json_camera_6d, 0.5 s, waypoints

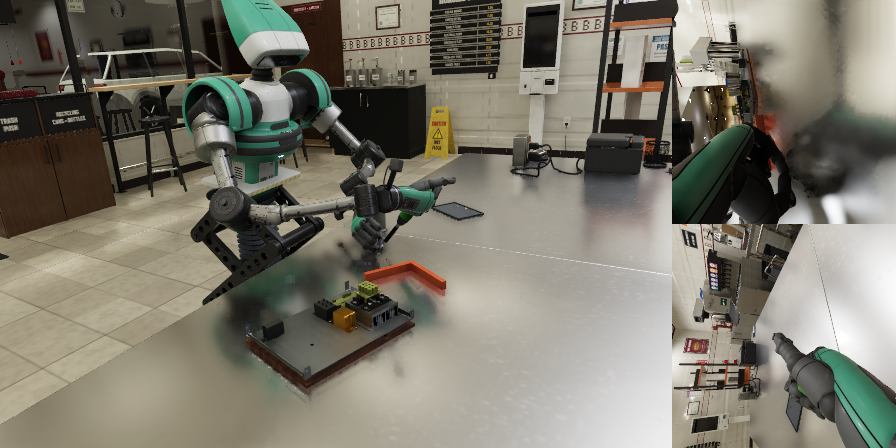R 230 -110 1205, 34 -52 78, 87 49 -6, 0, tips 66 95 80, 22 44 76, 5 41 75, -12 40 73, -29 45 75. L 122 66 1270, 68 71 -17, 52 -31 80, 0, tips 18 -38 106, 20 -51 108, 6 -45 65, -10 -42 58, -21 -41 53. Base. Camera 484, -6 -94 -32
{"right": {"position": [0.230, -0.110, 1.205], "rotation": [0.359, -0.700, -0.617, 0.867, 0.495, -0.056], "gripper": 0.000, "thumb": [0.066, 0.095, 0.080], "index": [0.022, 0.044, 0.076], "middle": [0.005, 0.041, 0.075], "ring": [-0.012, 0.040, 0.073], "little": [-0.029, 0.045, 0.075]}, "left": {"position": [0.122, 0.066, 1.270], "rotation": [-0.514, 0.630, 0.582, 0.520, -0.311, 0.796], "gripper": 0.000, "thumb": [0.018, -0.038, 0.106], "index": [0.020, -0.051, 0.108], "middle": [0.006, -0.045, 0.065], "ring": [-0.010, -0.042, 0.058], "little": [-0.021, -0.041, 0.053]}, "base": [0.000, 0.000, 0.000]}

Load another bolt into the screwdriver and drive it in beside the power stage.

{"right": {"position": [0.227, -0.105, 1.210], "rotation": [0.363, -0.700, -0.615, 0.865, 0.498, -0.057], "gripper": 0.000, "thumb": [0.064, 0.095, 0.080], "index": [0.023, 0.045, 0.072], "middle": [0.005, 0.042, 0.070], "ring": [-0.012, 0.041, 0.071], "little": [-0.029, 0.045, 0.074]}, "left": {"position": [0.122, 0.066, 1.270], "rotation": [-0.514, 0.630, 0.582, 0.520, -0.310, 0.796], "gripper": 0.000, "thumb": [0.018, -0.042, 0.104], "index": [0.020, -0.047, 0.106], "middle": [0.006, -0.045, 0.065], "ring": [-0.011, -0.042, 0.058], "little": [-0.021, -0.041, 0.053]}, "base": [0.000, 0.000, 0.000]}
